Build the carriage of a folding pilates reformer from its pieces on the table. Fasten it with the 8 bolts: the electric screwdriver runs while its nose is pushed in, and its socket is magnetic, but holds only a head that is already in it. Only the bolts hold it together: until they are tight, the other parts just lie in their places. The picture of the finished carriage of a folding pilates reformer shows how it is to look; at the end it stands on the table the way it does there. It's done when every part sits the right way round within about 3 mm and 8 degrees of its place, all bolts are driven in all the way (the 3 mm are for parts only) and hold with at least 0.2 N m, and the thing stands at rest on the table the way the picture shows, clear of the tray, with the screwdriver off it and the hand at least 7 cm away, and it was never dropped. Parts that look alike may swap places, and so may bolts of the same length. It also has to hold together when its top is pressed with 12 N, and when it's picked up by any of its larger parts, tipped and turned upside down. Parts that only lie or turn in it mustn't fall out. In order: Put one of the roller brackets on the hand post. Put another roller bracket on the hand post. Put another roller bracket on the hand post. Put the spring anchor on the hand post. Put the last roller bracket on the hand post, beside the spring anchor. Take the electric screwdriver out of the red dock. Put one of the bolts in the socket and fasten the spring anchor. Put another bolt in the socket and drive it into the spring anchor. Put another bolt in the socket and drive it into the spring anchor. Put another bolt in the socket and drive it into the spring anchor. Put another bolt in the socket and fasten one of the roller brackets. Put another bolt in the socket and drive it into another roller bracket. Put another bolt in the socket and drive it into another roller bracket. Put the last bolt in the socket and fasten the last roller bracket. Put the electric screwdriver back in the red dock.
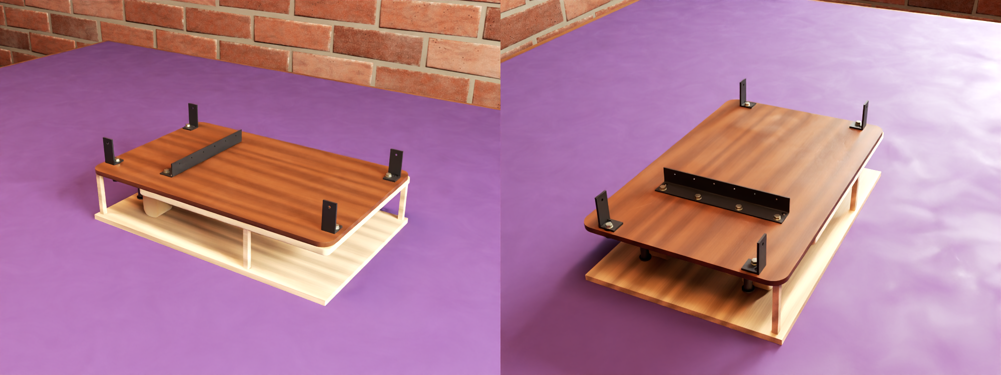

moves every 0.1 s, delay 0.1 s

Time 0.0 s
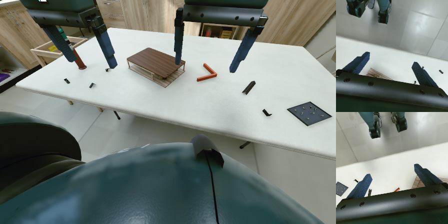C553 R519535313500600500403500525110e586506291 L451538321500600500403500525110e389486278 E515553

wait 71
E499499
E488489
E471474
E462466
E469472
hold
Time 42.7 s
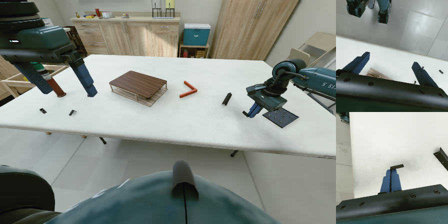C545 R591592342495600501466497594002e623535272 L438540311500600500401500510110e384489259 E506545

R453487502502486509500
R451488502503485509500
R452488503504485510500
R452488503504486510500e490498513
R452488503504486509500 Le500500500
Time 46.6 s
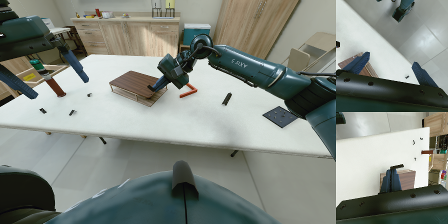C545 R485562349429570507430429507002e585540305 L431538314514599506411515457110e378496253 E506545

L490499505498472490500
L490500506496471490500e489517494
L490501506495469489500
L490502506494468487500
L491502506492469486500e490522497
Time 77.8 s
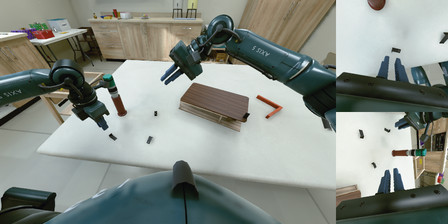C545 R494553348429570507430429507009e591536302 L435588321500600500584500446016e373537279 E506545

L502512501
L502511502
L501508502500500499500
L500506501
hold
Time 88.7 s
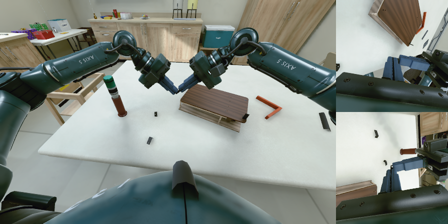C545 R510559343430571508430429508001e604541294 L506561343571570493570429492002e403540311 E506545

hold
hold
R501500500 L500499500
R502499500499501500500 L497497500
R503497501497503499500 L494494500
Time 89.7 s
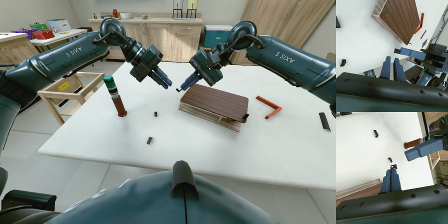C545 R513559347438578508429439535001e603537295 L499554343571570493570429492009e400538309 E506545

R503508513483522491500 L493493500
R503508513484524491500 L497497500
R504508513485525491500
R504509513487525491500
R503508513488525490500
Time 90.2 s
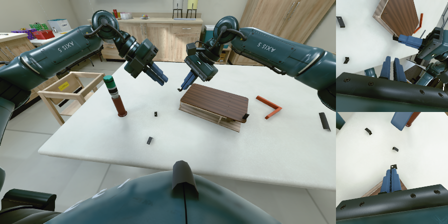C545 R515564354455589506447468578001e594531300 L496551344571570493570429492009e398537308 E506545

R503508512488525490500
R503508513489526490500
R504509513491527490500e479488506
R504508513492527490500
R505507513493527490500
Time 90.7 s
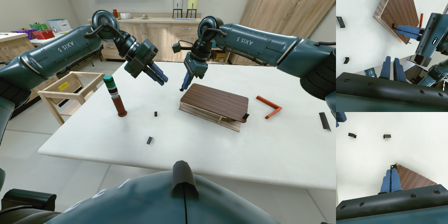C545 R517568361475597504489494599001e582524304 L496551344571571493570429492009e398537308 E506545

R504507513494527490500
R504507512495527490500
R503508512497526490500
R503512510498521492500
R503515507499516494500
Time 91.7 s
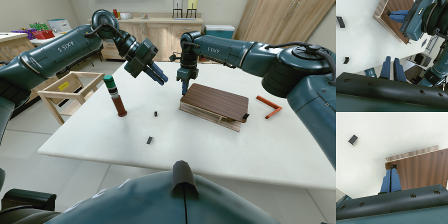C545 R519581370500600501550499587001e564526309 L496551344571570493570429492009e398537308 E506545

hold
hold
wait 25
R500501500499500500500
R501503500
R501505500
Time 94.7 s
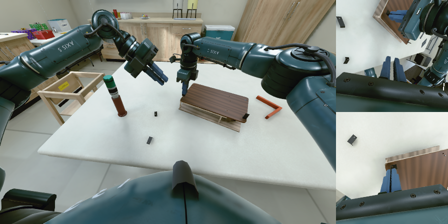C545 R519582370500600500550500587001e563526309 L496551344571570493570429492009e398537308 E506545

R502506500
R502505500
R501504500
R500503500
R500502500
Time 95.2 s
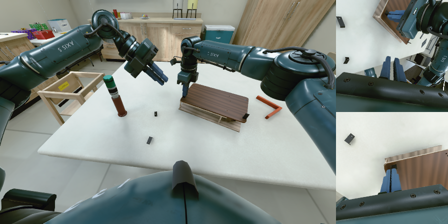C545 R520585370500600500550500587001e564528309 L496551344571570493570429492009e398537308 E506545

R500502500
R500502500
R500502500
R500502499
hold
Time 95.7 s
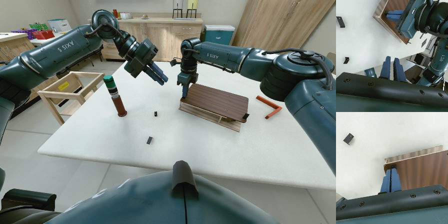C545 R520586370500600500550500587001e564528309 L496551344571570493570429492009e398537308 E506545

hold
hold
hold
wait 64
R500501500499500500514
R500501500499500500509
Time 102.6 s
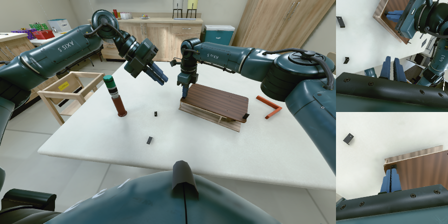C545 R520586370500600500550500587002e565528309 L496551344571570493570429492009e398537308 E506545

R500500500500500500500
hold
hold
R500498500 L497499500
R501494500 L492498500
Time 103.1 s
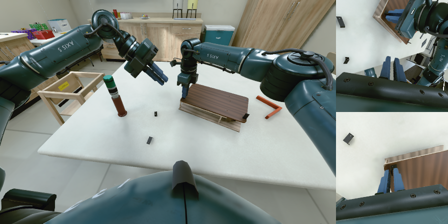C545 R520586370500600500550500587010e564528309 L496551344571570493570429492009e398537308 E506545

R500489500500499500500 L482495499
R499483499500499500518 L470491498
R495482496500495500500 L461488497
R491484490500490500500 L456486497
R486491483500483500500 L454486497
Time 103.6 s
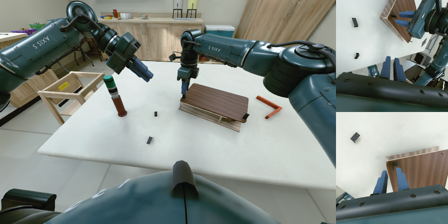C545 R519579368500600500545500589028e564525309 L481547343571570493570429492009e391536302 E506545

R482498477500477500500 L453486497
R478504473500474500500 L456488497
R476506471500472500500 L461490497
R476508469500470500500 L470493498
R475509469499470501500 L480495499
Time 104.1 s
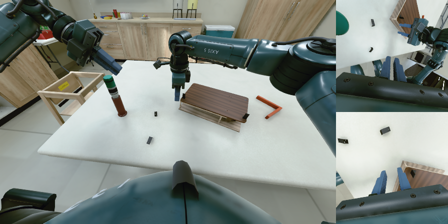C545 R507579354500600500499500600028e567523308 L457540341571570493570429492009e381536291 E506545

R475509469499470501500 L489497499
R476508468500470500500
R476508468500471500500e491500501
R475509469500471500500 Le499497499
R475510469500470500500
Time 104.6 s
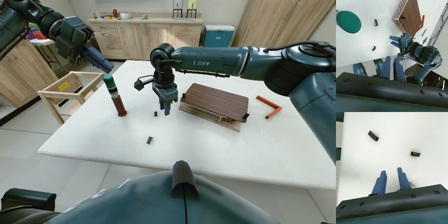C545 R494584337500600500445500583028e564525309 L453539341571570493570429492009e379535289 E506545

R475510468499470500500
R478511471499473500500
R481512476500477500500
R485514483500483500500
R490515490500489500500
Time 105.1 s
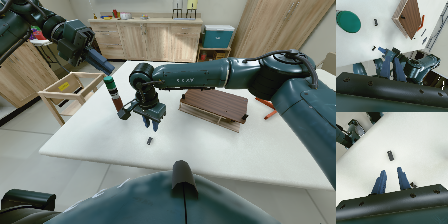C545 R482591321500600500411500546028e556528310 L453540341571570493570429492009e379536288 E506545

R496513495500494501500
R499510498
R500506500 L500500500
hold
hold
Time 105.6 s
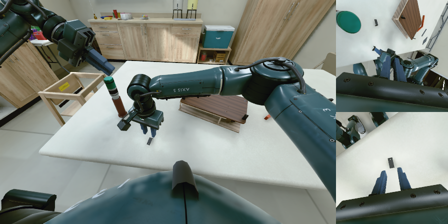C545 R480597319500600500408499538028e554531310 L453540341571570493570429492009e379536288 E506545

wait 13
R500502500
R501505500
R501509501
R500512501
R500514501
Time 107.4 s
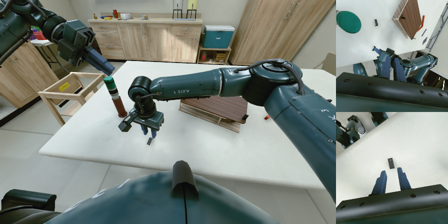C545 R480599319499600500408499539028e554533310 L453540341571570493570429492009e379536288 E506545

R500515500500499499500
R500512500
R500509501500500500500
R501506501
R501504500
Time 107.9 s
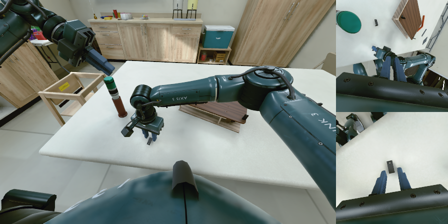C545 R480606320500600500408500538028e553536310 L453540341571570493570429492009e379536288 E506545

hold
R500500500500500500495
hold
hold
R500500500500500500495
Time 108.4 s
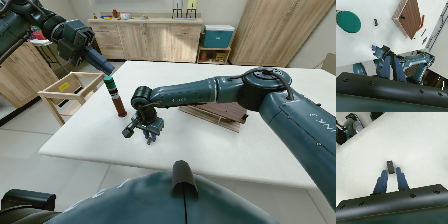C545 R480607320500600500408500538023e553537310 L453540341571570493570429492009e379536288 E506545

hold
R500500500500500500495
hold
R500500500500500500496
hold
R500500500500500500496
R500500500500500500504 L500500500500500500505
R500497500 L501500500502502500500
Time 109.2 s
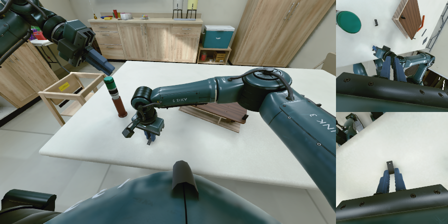C545 R480607320500600500408500538014e553537310 L453540341571570493570429492009e379536288 E506545

R500493500 L502501499505505499500
R501487500 L503502498510510498500
R501482500500501501500 L504502497515515497500
R500478501500505503500 L505503496519518496500
R499476501499510506500 L506504496522521495500
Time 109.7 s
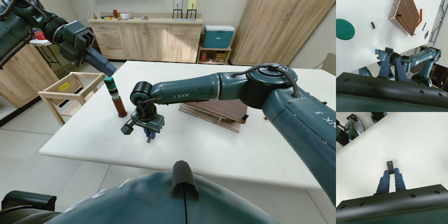C545 R480601320499600500408499539014e554534310 L455541340571570493565430472014e379537288 E506545

R500478502499516509500 L506505496523522495500
R501480502499521512500 L506505496523522496500
R501482502497524514500 L506505496523521496500
R501483503496525515500 L506505495523521495500
R501483503495525516500 L506504496524521495500
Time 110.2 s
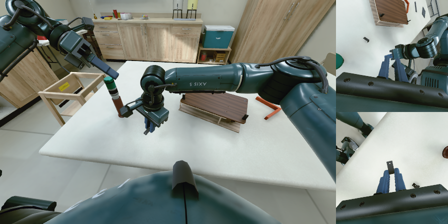C545 R481589321481598501427485567014e565531309 L458544337574567493538449423014e378541287 E506545

R500482503493525516500 L507504496524521495500
R501483503491524516500 L507505496524521496500
R501483503490524516500 L507505496524521496500
R501482503489523516500 L507504496524521495500
R501482503488522517500 L507504496525520495500e499504497
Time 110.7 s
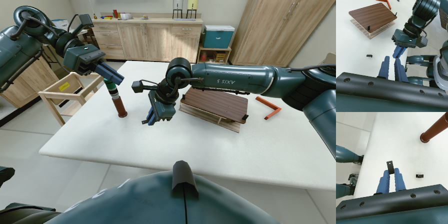C545 R481580323453588503472481594014e581534306 L461546335577564493499490401014e378545287 E506545

R501482503487522517500 L506504495525520495500
R502481503485521517500 L506504495525520495500
R502482502484519517500 L506505496525519495500
R502482503483518517500 L506504496525519495500
R501483502484515515500 L506504496525519496500
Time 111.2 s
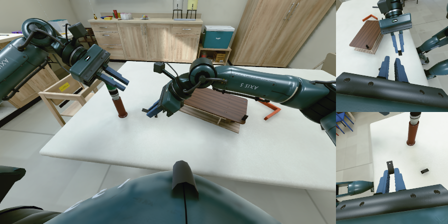C545 R482570324429570506515506599014e593541301 L465549333580560493464538415014e378549285 E506545

R501485502486512513500 L507504496525519496500
R501489501490509509500 L507504496526519495500
R501494501494506506500e506500496 L506504496526518495500
R500497501497503503500 L507506496523516496500
L509507496520514496500e501505501
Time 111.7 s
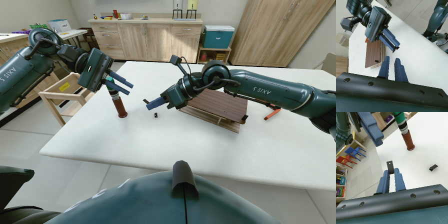C545 R483563325417555508531533589014e599545297 L469552331582557492446574460014e378553285 E506545

L511507497514511497500
L512507498509507498500
L511506498505503499500
L507505498
hold
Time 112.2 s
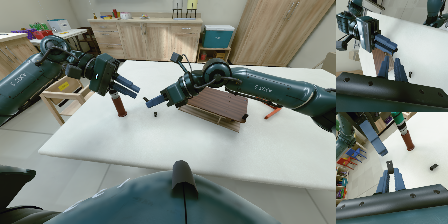C545 R483562325417555508531534589014e599544297 L474554329583555491445583488014e380555286 E506545

L501501500
hold
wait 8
L501501500
L503502499
L505504499
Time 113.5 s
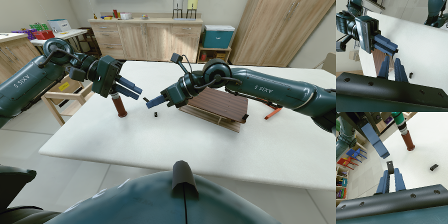C545 R483562325417555508531534589014e599544297 L476555329583555492445583489014e380556287 E506545

L507506499
L508506499500500501500
L509505499
L508504499
L505503500
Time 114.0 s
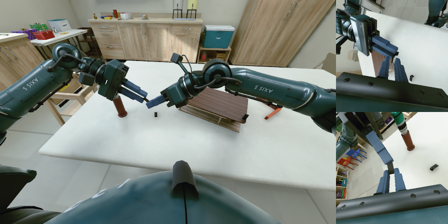C545 R483562325417555508531534589014e599544297 L480558328583555492444582488014e382557288 E506545

L502502500
L501501500
hold
hold
L500500500500500500495
hold
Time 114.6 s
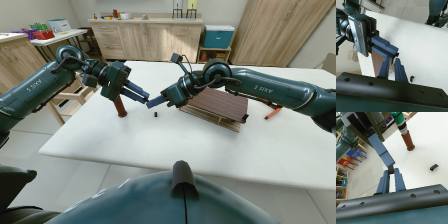C545 R483562325417555508531534589014e599544297 L481559328583555492444582488014e382558289 E506545

L500500500500500500497
L500500500500500500497
hold
L500499500500500500497
hold
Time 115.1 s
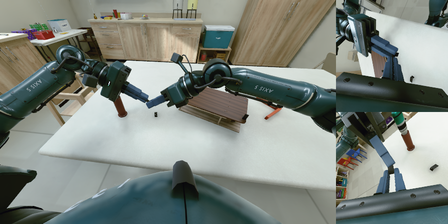C545 R483562325417555508531534589014e599544297 L481559328583555492444582488002e382558289 E506545

hold
L500500500500500500504
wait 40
R500500500500500500515
R500500500500500500508
hold
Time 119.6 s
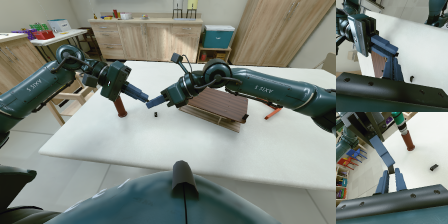C545 R483562325417555508531534589021e599544297 L481559328583556492444582488001e382558289 E506545

R500500500
R501500500
R504498500 L499499502499499500500
R508494499 L498498506498498501500
R514490499 L499499513497497502500
R519489498499500500500 L502501521495496504500
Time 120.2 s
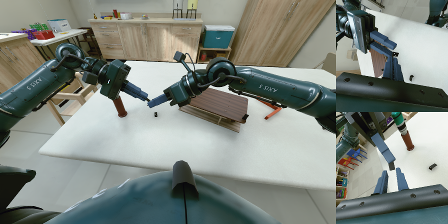C545 R485560325417555509531534589022e600544296 L480558330582556492443581486001e383557289 E506545

R526490499497502500500 L508502531493494506500
R532492500494504499516 L512503538491491508500
R537495500491506499500e523494479 L511505542491490511500
R540498501488508498500 L508506545491488514500
R542501503485510497500 L504506546492487516500
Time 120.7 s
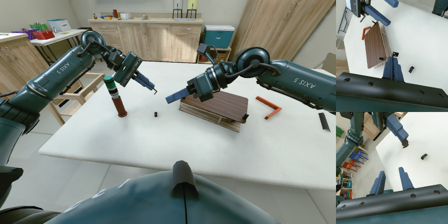C545 R502555325418557509538543582038e611541288 L485560350574567494435568465001e394555303 E506545

R544502505483512497500 L498507545494486518500
R545501504483513496500 L491508544495484521500
R545500503483513494500 L484508544496483523500
R545501503484513493500 L478507542498483524500
R545502502484514492500 L473507538500483525500
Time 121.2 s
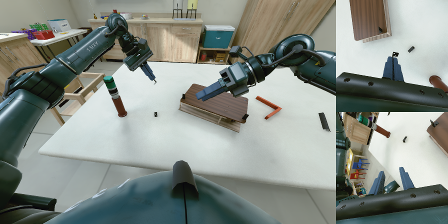C545 R527556327425566508559560554038e621539275 L480564374544590502429536439001e412542316 E506545

R545502503484515492500 L468506533502484526500
R545502503485515491500e507489486 L465505531504484527500
R546502504486515489500 L464505529506484526500
R547503504486516488500 L465504527507486525500
R547503504487517488500 L468504523507488523500
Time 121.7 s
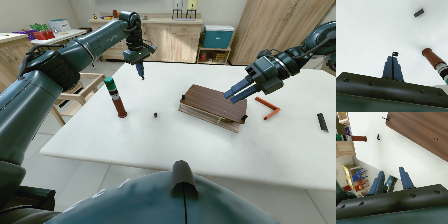C545 R552559329440580507580558516038e626536266 L462568391495599513441508420001e427531320 E506545

R548503504488517487500 L474501518506490519500
R548504503489518485500 L481500512504493513500
R546507503490518485500 L489500507503497508500
R543513502492517485500 L495500503
R539520502493515486500 L499500501501500501500
